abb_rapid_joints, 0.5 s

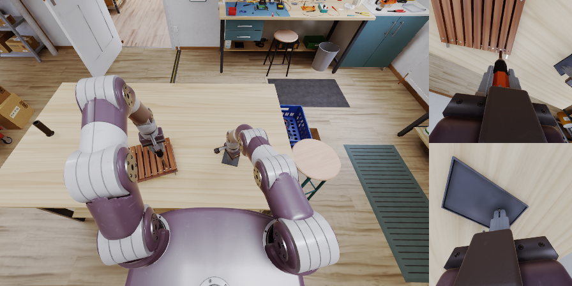R joints -13 91 11 45 0 33 73, 532 -80 775, 0 0 -100, -87 -50 0, 1. L joints 13 32 35 86 -1 27 7, 451 276 998, -1 0 -100, 33 -94 -1, 31. Torso joints 856. Base. Camera 15 3 1720, 55 1 -83, 2 -100 0
T_ROB_R: MoveAbsJ [-12.9,91.2,11.2,44.8,0.1,32.6,72.8], vmax, fine, tool0;
T_ROB_R: g_MoveTo 1.3;
T_ROB_L: MoveAbsJ [12.8,31.6,34.6,86.4,-0.6,27.0,7.4], vmax, fine, tool0;
T_ROB_L: g_MoveTo 31.1;
Set_torso [856.5];
Set_base [0.0,0.0,0.0];

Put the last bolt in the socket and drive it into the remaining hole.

T_ROB_R: MoveAbsJ [-12.9,91.4,11.1,44.7,0.2,32.7,72.7], vmax, fine, tool0;
T_ROB_R: g_MoveTo 0.0;
T_ROB_L: MoveAbsJ [12.8,31.4,34.6,86.5,-0.6,27.1,7.4], vmax, fine, tool0;
T_ROB_L: g_MoveTo 0.0;
Set_base [0.0,-0.1,0.0];
